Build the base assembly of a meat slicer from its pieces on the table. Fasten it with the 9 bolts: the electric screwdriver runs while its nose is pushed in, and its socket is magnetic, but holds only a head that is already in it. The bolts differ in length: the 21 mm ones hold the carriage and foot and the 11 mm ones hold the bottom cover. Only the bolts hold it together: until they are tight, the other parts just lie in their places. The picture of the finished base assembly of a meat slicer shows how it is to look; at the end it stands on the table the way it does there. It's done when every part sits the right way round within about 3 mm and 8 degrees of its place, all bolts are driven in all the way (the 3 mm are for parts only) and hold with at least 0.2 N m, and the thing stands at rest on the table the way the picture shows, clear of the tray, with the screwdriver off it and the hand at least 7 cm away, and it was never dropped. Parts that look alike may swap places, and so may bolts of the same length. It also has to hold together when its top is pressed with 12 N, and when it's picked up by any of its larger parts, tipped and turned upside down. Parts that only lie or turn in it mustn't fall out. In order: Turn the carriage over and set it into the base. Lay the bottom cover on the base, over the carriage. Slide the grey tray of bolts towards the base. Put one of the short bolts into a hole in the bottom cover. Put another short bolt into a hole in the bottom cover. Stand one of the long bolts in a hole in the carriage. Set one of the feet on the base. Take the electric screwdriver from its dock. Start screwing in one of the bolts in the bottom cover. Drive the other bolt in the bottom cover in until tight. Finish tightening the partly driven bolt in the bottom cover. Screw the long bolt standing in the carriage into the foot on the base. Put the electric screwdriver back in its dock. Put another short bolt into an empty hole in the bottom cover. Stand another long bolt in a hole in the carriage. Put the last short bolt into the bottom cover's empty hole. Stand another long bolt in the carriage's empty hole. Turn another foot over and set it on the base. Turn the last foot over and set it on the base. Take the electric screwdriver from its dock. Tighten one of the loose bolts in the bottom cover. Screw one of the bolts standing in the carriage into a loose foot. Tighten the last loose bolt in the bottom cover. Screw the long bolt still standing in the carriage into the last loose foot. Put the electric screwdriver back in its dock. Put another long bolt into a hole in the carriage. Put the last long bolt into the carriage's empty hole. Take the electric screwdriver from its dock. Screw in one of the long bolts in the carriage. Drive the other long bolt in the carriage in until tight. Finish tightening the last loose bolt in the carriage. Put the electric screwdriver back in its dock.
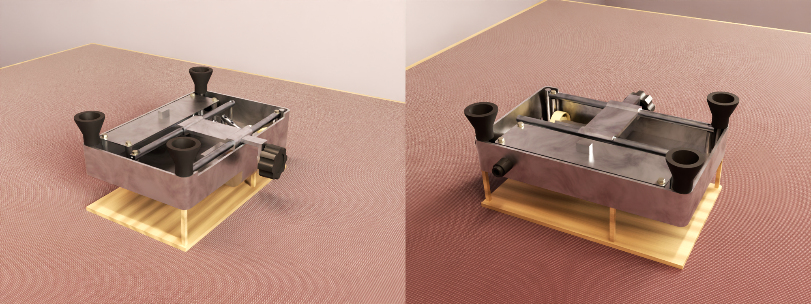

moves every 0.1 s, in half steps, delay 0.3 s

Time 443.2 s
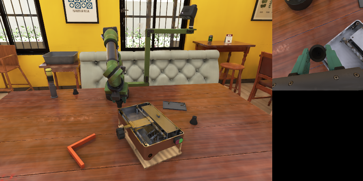C524 R481592426503581558600501493041e468519465

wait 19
R500502500
R500506498498500500500
R500512498
R500514500498500500500
R500512500
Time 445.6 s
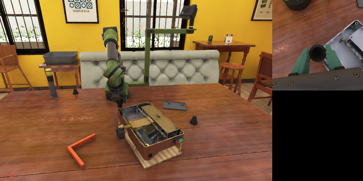C524 R481592426504581558600501492041e468519465

R500510500
hold
hold
hold
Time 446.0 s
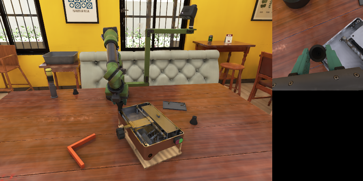C524 R481595426504582557600501492041e468519465

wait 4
R498502500
R498506500500498500515
hold
hold
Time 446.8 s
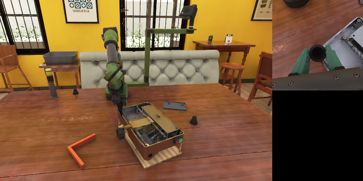C524 R481596426504582557600501492041e468520465

hold
hold
hold
hold
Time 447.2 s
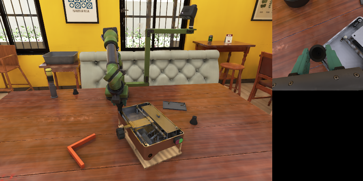C524 R481596426503582557600501493043e468520465

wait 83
R500496500
R500488500
R498476502
R493462505
R480448512502498500510
